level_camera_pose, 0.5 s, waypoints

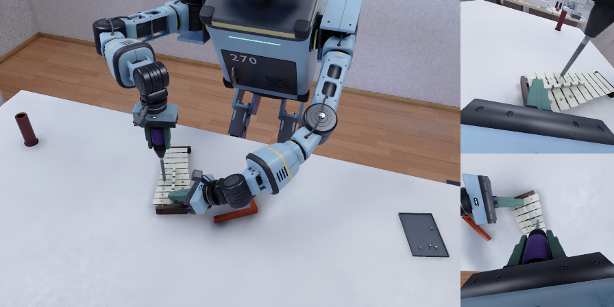R -199 777 912, -1 100 -4, -100 0 7, 37. L -163 909 837, -86 41 29, 32 0 95, 0. Base. Camera 965, 0 67 75, 100 0 0
R450694478499600496400500507037 L459727459414541529532500595000 B500500500

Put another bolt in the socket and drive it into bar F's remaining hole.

R450695478499600496400500507001 L459729459414542529532499595000
